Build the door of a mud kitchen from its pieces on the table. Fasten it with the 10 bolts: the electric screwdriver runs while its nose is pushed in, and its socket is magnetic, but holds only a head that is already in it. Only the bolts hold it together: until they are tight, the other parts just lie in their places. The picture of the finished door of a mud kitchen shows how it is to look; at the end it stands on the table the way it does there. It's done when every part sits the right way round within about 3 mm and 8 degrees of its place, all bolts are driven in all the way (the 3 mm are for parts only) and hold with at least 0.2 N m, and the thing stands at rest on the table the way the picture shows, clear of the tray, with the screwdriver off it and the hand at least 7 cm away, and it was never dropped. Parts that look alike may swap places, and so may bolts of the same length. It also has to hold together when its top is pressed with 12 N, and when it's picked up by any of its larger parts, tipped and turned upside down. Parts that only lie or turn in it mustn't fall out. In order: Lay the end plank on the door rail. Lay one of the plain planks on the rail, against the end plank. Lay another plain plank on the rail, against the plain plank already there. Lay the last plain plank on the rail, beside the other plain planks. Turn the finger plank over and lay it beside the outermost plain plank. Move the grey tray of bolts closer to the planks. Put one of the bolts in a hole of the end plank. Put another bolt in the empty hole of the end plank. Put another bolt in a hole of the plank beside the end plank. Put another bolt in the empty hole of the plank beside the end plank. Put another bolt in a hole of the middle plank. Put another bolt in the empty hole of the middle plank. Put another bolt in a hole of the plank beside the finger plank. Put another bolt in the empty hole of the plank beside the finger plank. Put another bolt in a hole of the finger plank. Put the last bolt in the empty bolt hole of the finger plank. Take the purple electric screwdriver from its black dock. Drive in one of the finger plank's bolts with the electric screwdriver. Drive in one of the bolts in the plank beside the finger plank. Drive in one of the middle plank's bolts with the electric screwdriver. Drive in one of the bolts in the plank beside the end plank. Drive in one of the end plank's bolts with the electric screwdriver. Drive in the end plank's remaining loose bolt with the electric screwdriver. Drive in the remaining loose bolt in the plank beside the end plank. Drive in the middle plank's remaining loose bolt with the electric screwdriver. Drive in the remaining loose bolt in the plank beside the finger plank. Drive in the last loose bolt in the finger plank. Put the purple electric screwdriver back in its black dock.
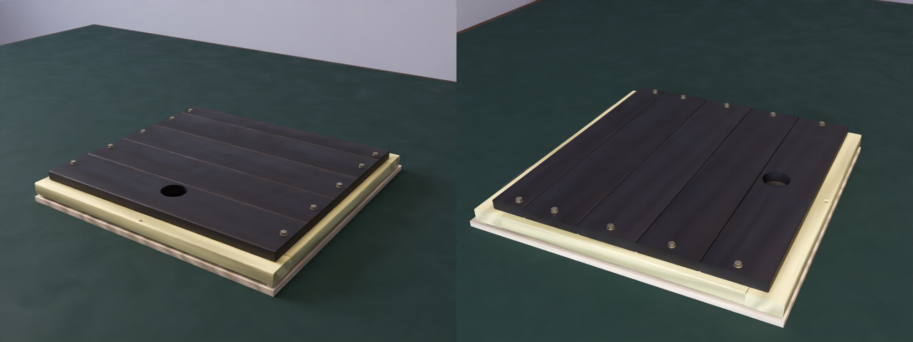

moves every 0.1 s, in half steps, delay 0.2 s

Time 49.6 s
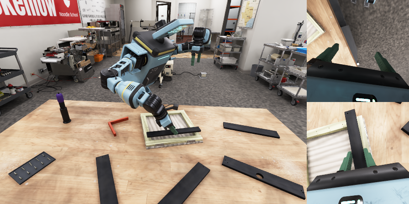C528 R529637418557582509515500401035e438578460 L580578548500600500557500582110e613551612

R500510500
hold
hold
hold
hold
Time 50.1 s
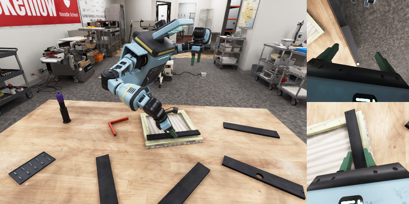C528 R529641418557582508515499401035e439579460 L580578548500600500557500582110e613551612

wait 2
R500500500
R500502500
R502506499
R502506499
R500506500
R500506500
R500506500
R500500500
